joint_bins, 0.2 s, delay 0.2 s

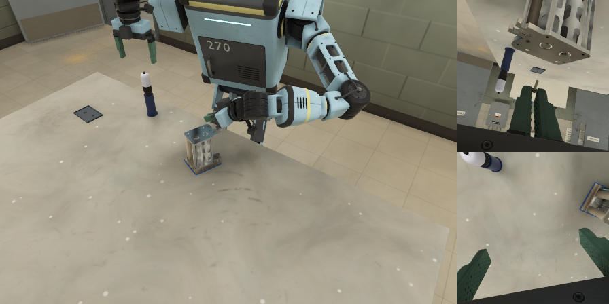R joints 1 138 34 127 -50 68 -128, 358 -243 361, 0 0 -100, 0 100 0, 110. L joints 79 42 -66 107 -67 61 125, 415 35 219, -23 -81 -55, 96 -26 -1, 6. Torso joints 452. Base. Camera 1203 392 853, -69 -25 -67, -35 94 0

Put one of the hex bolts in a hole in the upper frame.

128 128 128 128 128 128 128 255 109 126 140 117 152 130 100 0 128 128 128 128
